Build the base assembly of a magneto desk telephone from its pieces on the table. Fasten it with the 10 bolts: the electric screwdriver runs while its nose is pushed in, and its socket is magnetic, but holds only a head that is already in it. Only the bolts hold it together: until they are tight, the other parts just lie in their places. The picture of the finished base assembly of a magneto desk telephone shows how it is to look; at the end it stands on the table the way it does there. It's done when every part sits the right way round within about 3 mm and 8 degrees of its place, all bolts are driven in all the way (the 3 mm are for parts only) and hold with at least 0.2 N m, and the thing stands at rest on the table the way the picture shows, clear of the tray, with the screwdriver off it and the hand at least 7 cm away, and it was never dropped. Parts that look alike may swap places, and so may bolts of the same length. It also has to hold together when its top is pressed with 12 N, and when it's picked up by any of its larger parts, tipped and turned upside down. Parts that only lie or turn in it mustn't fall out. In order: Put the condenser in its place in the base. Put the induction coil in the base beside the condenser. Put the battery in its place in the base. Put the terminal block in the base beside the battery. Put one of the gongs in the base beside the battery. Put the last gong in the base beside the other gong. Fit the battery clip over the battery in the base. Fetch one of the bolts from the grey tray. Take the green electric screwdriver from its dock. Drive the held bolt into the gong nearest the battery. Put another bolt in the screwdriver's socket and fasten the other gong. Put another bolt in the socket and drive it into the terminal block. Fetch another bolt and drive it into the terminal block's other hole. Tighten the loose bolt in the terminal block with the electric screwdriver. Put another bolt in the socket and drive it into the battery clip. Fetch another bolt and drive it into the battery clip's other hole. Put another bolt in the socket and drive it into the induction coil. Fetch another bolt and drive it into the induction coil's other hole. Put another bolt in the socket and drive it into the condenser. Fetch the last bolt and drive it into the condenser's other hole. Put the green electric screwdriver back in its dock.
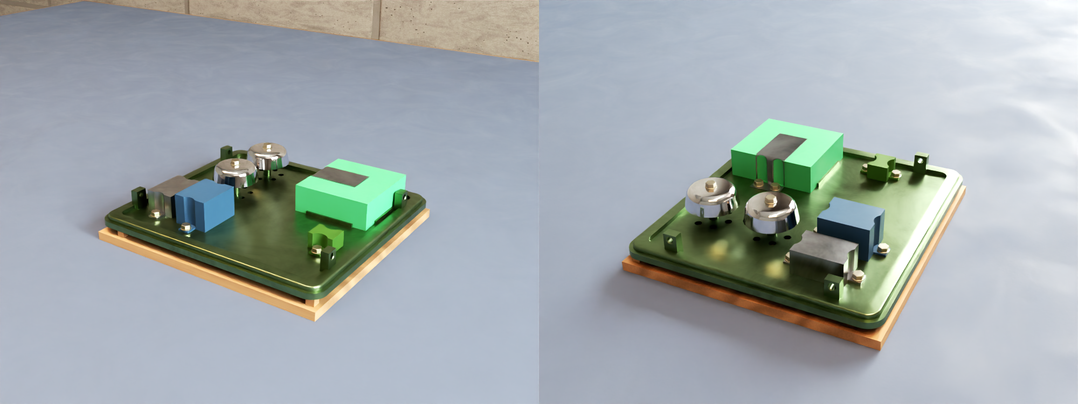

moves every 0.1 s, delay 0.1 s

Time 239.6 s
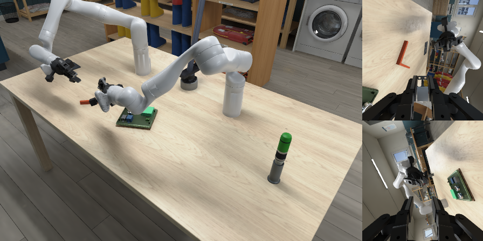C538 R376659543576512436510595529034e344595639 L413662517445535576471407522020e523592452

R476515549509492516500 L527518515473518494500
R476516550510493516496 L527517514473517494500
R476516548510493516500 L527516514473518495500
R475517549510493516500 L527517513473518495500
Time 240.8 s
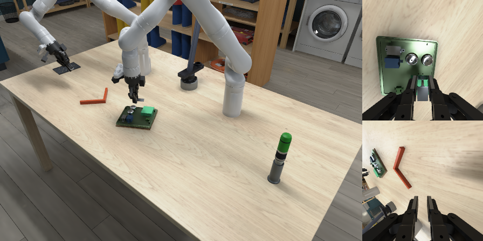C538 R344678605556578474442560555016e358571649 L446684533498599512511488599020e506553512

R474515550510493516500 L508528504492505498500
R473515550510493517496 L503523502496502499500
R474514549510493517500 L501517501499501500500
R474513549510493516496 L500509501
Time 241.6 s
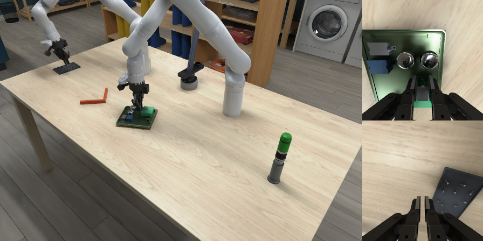C538 R323691646518598505416513552007e367561654 L449697534500600501517499598020e498556522

R488521523505497509500
R494522511503498505500
R498518503
R500511500
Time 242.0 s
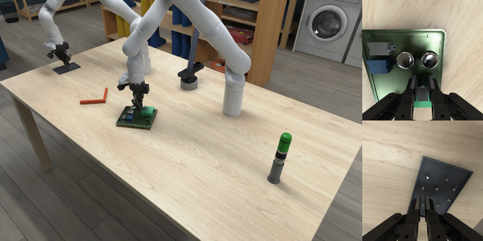C538 R319698655508599511413502549007e366562654 L449697534501600501517499598020e498556522

R500505499
hold
hold
hold
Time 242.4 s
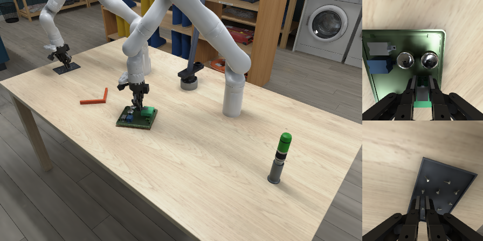C538 R319701655508599512413501549007e365563654 L449697534500600501517499598020e498556522

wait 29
R500500500499500501500
R500500500496501502500 L500500500500500501500
R500500501493502504500 L501501499500500502500
R501501501492503505500 L501501499
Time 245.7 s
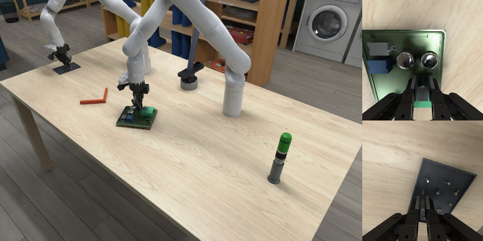C538 R318701655506599509413501549007e365563655 L449697534500600501517499598020e498556522

R500502499492503505500
R500503500 L500501500
R500505501498500502500 L500502500
R501506499 L501503500
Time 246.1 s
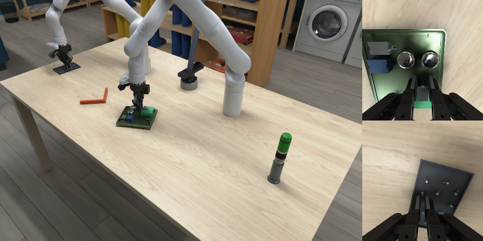C538 R318701655500600500415500552007e368561663 L449697534499600501517499599020e499556522

R501505501 L500502500
R499502500
hold
R500501500
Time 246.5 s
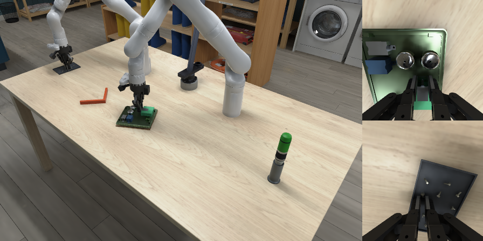C538 R319703655499600499414500552007e368562663 L449698534499600501517499598020e498556522

R500501500500500500493
hold
hold
hold
hold
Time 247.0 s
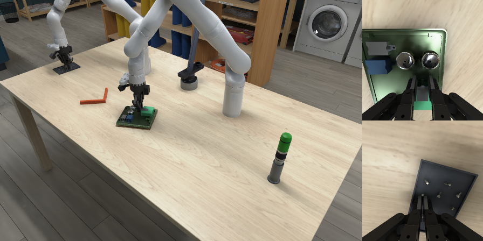C538 R319703655499600499414500552002e368562663 L449698534499600501517499598020e498556522

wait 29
L500500500500500500515
L500500500500500500508
hold
hold
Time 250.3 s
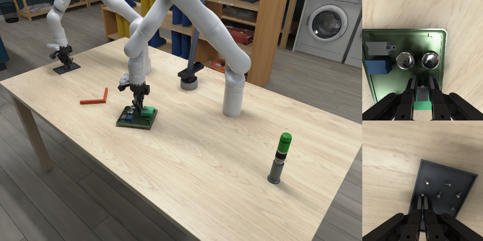C538 R319703655499600499414500552002e368562663 L449698534499600501517499598020e498556522

hold
hold
hold
L498500501
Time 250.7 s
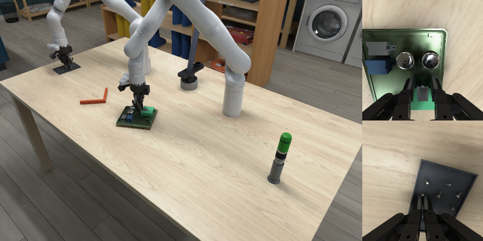C538 R319703655499600499414500552002e368562663 L449698534499600501517499598028e498556522

L495500501
L495500501
L498499500500500500484
hold
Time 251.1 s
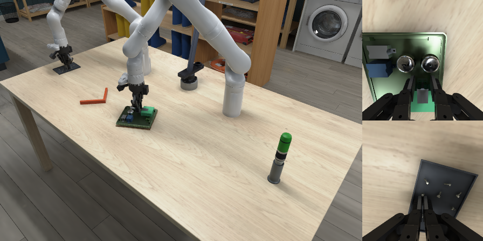C538 R319703655499600499414500552002e368562663 L448698534499600501517499598028e497557522

hold
L500500500
hold
L502500500
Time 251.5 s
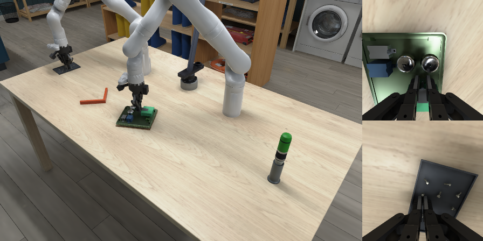C538 R319703655499600499414500552002e368562663 L448698534499600501517499598012e498557522

L503500500
L504500499
L504500499
hold
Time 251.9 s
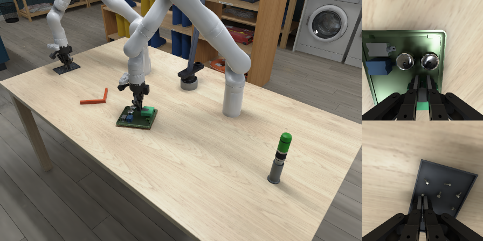C538 R319703655499600499414500552002e368562663 L449698534499600501517499598012e498556522

L502500500
hold
hold
L500500500
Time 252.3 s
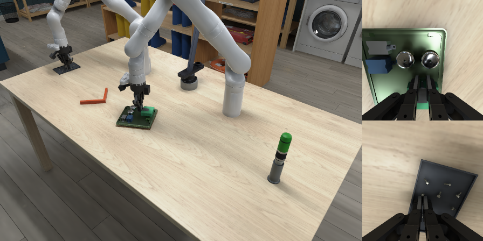C538 R319703655499600499414500552002e368562663 L449698534498600501517499599012e499556522

L498501500
hold
L498500501
hold
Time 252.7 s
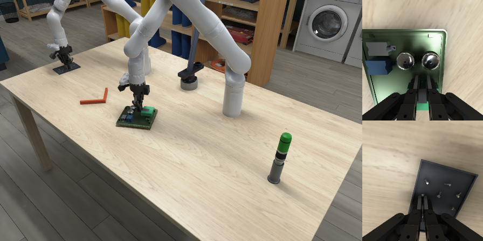C538 R319703655499600499414500552002e368562663 L449698534499600501517499598012e498556522

hold
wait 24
R500498500 L500498500
R501491498499500500500 L500491500
R505485493497498499500 L501481499
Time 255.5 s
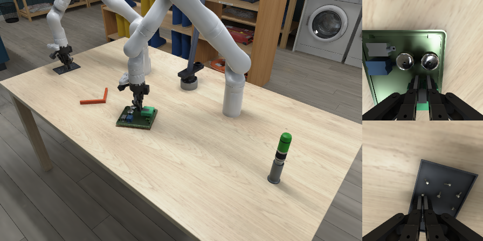C538 R319703655499600499414500552002e368562663 L449698534499600501517499598012e498556522

R514486482493494499500 L506470495
R524492469490491498500 L513466489500500500505
R531494462487489498500 L526470480
R533494458485488497500 L537478472
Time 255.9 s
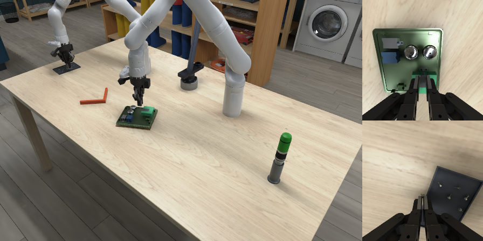C538 R324698648501600491411505545002e372558667 L451686532498600501517499598012e507550521

R535494458484487497500 L542483469
R535494457484487497500 L542484469500500499507
R536495458484487497500 L543484469
R535495457484487497500 L542484468
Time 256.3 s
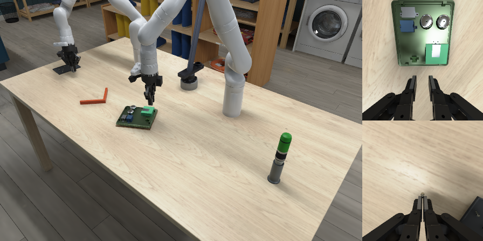C538 R338695630508595471405516526002e376558676 L468678520499600501517499598023e524542517

R535495457484487497500 L542485468
R535495456484487496500 L542485469500500500507
R536494456483487496500 L542484469
R535494456484487497500 L541484469
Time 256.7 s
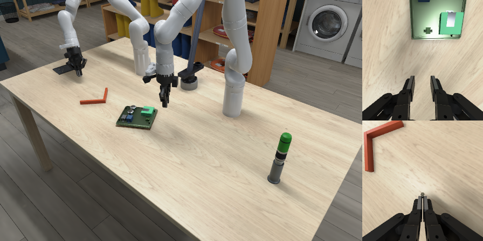C538 R353693612519586453403523503002e374564686 L486671506498600501518499598030e541536518

R536494457484487497500 L541485469500500499500
R536493457484487497500 L542485469500500498507
R536494457484487497500e476535506 L542485468499500499500
R535494457484487497500 L542485467
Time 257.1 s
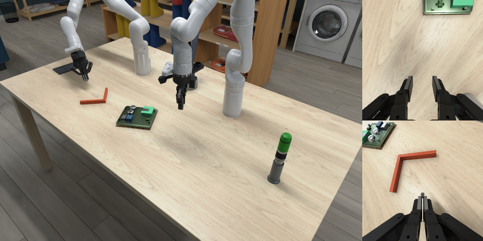C538 R368690594533573440406525478002e366576692 L503665493499600501518499598037e555533523

R536494458485487497500 L542486468
R536494458485487497500 L541485468500500499507
R535494458484487498500 L541485469
R534494458484488497500 L541485468
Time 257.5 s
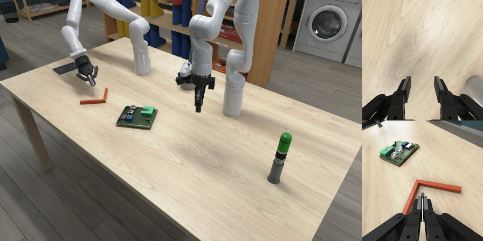C538 R383688576548558434413521455002e355593690 L521658480499600500518500598044e562532529

R535493458485488497500 L541486468
R535493459485488497500 L542485468500500499507
R532494462486488498500 L542485468
R528495467488490498500 L542484468
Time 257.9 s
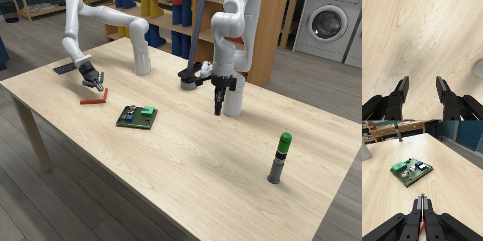C538 R398685558562540433424512437002e343614680 L538652467499600500518500598051e564532529

R523495473490492498500 L542485469
R518496479492493498500 L542485469499500499511
R511497485494495499500 L542486468
R507498490496497500500 L542485467
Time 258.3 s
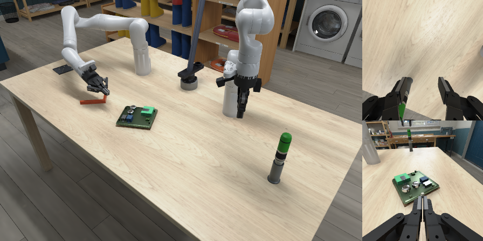C538 R408683546572528436433503426002e337629668 L556645453499600500519500598064e564532524

R503500496 L543488467
L543490467
L543496467
L541502468
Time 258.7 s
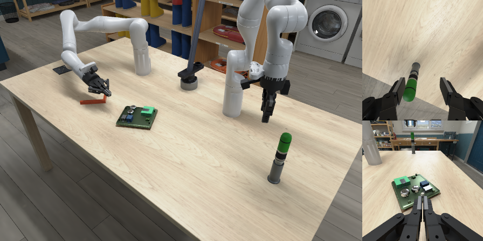C538 R410683543574526438435501424002e336632665 L574640439500600500519501598062e567534514

L534514474
L524524481
L512531490
L504533497
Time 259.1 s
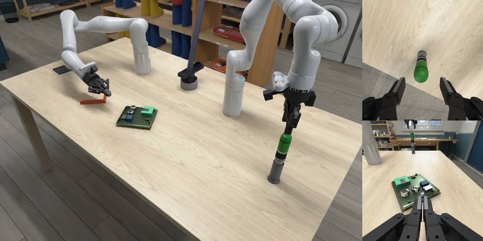C538 R410683544573526437435501424002e337632665 L588644429499600500519500598062e571539500

L499531500
L499527501
L499519500
L499513501
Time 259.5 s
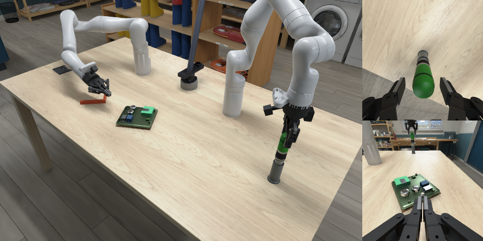C538 R410683544573526437435501424002e336632665 L590656428500600500518500598063e572541495

hold
L500501500
hold
hold
hold
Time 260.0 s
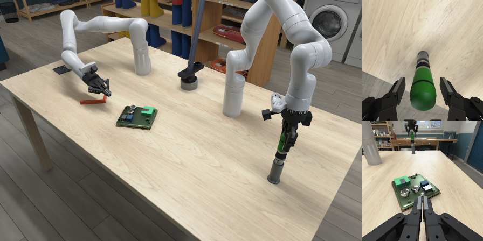C538 R410683544573526437435501424002e337632665 L589661428500600500519501598063e572541494

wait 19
L500503500
L500507501
L499510501
L499509500
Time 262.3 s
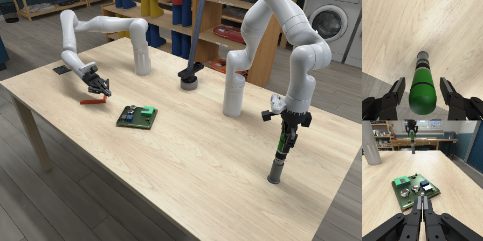C538 R410683544573526437435501424002e336632665 L589662428500600500519500598063e573542493

L500507500
L500505501500501500500
L500504500
hold
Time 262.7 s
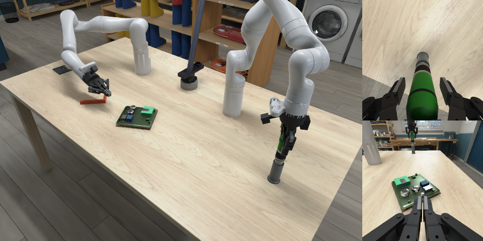C538 R410683544573526437435501424002e336632665 L589665428500600500519500598063e573542492

L500501500500500500460
L500500500500500500460
L500500500500500500460
hold
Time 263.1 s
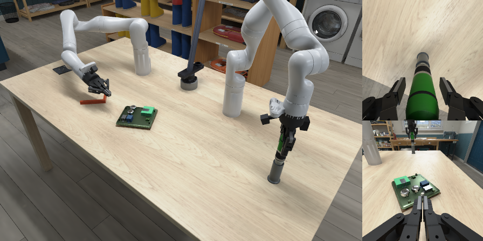C538 R410683544573526437435501424002e336632665 L589666428500600500519500598053e573542492

L501500500500500500460
L501500500500500500490
L500500500500500500490
L500500500500499500490
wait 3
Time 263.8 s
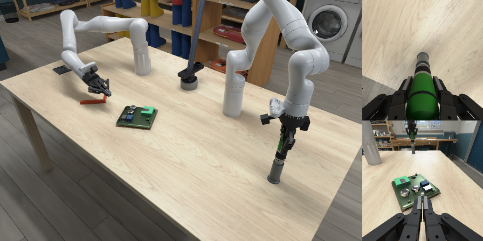C538 R410683544573526437435501424002e336632665 L589666428500600500519500598040e573542492

L500500500500500500500
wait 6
Le507500502
hold
hold
hold
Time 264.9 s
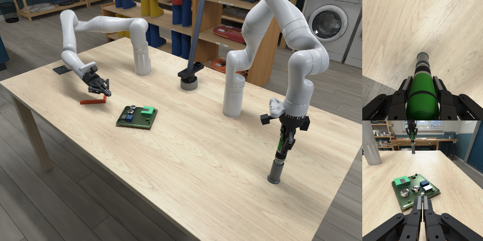C538 R410683544573526437435501424002e336632665 L589666428500600500519500598040e575542492

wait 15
L500498500
L500491500
L501481500
L501466499
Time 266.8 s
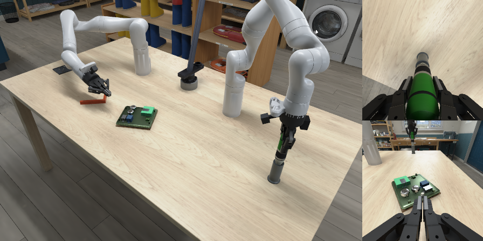C538 R410683544573526437435501424002e336632665 L589665428500600500519500598040e575542493

L501456499
L500447499
L497447502
L485456509501501502500
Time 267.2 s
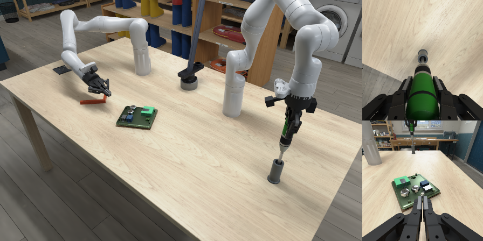C538 R410683544573526437435501424002e336632665 L589645428500600500519501598040e573539499

L471469517502503504500
L460485523503504505500
L455495526503505506500
L451501528504505507500
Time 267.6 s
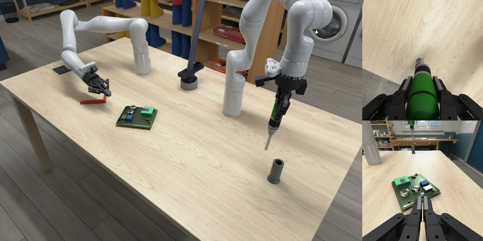C538 R410683544573526437435501424002e336632665 L577634436494600502523499597040e571536508

L451500528504505507500
L450500528504505507500
L451499528503505507500
L451499528503505508500
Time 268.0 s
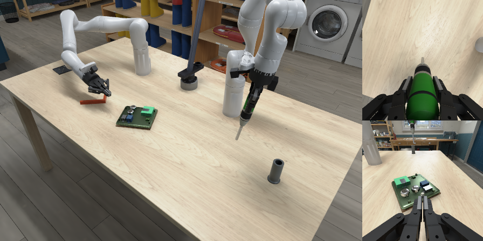C538 R410683544573526437435501424002e336632665 L556635448485598509530496595040e568534515

L451499528503505508500
L451500528504504507500
L452499529504504507500
L453500529504505507500
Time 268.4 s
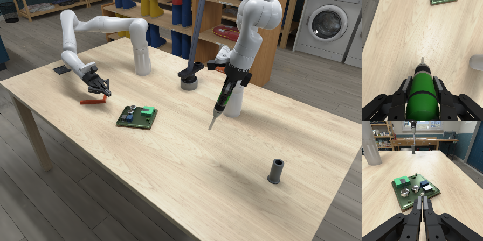C538 R410683544573526437435501424002e336632665 L535635459476596514537496593040e566533521

L453500528503505508500
L452501527503505507500
L452501527504505507500
L452500527504505507500
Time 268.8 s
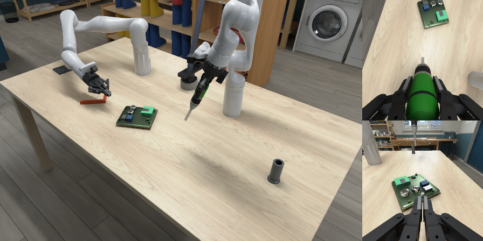C538 R410683544573526437435501424002e336632665 L515636472468592521544495590040e565532524

L453500528503504508500
L453499529503504508500
L453499529503505507500
L453500528504505507500
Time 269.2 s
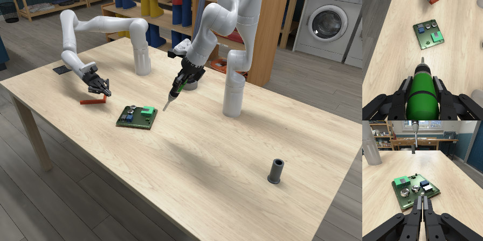C538 R410683544573526437435501424002e336632665 L495637484460587528551496586040e563532523

L452500528504505508500
L452500528504504508500
L452500528503504507500
L452500528503504507500
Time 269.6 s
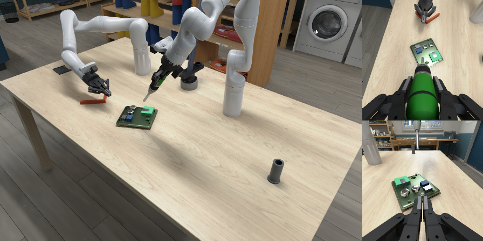C538 R410683544573526437435501424002e336632665 L475637496454581536557496582040e560533518

L453499527503505508500
L455499525503504508500
L459499523503504507500
L466499519503503505500
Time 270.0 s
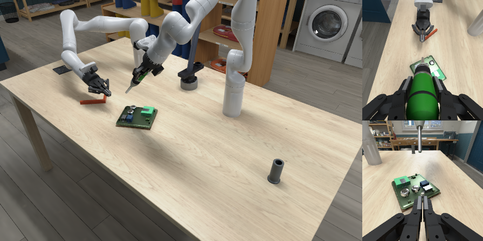C538 R410683544573526437435501424002e336632665 L456638507449575542562499578040e553535511

L473499514502502504500
L481498509501501504500
L488498506501501503500
L495499502
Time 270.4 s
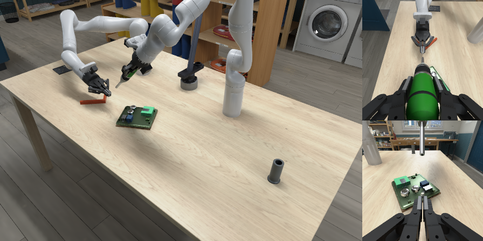C538 R410683544573526437435501424002e336632665 L446637513447572546565500576040e548538506

hold
hold
hold
L500499499
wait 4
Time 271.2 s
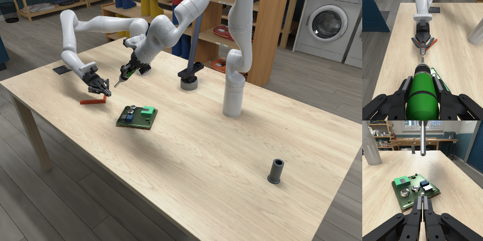C538 R410683544573526437435501424002e336632665 L445637514446571546565500576040e547538505

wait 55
L499499501
L495498504498499497500
L490497509496498494500
L486496512495497493500
L486496512495497493500
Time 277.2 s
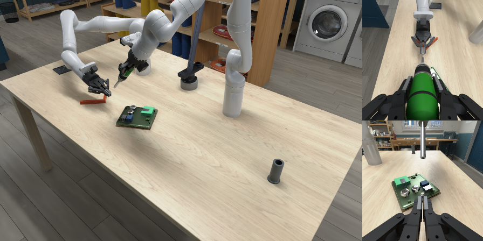C538 R410683544573526437435501424002e336632665 L443637516449574544564499577040e546538507

L486495512494497493500
L486495513494497492500
L485495513494496492500
L485496512494496492500
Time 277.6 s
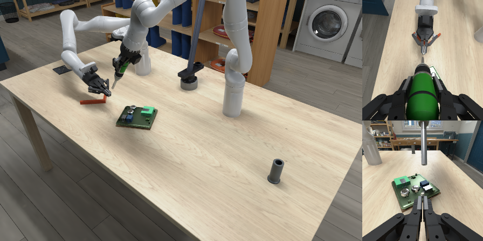C538 R410683544573526437435501424002e336632665 L436636522458584534560498580040e540537513

L485496513494497492500
L484497514494497491500
L482496516494497490500
L481495517493496490500
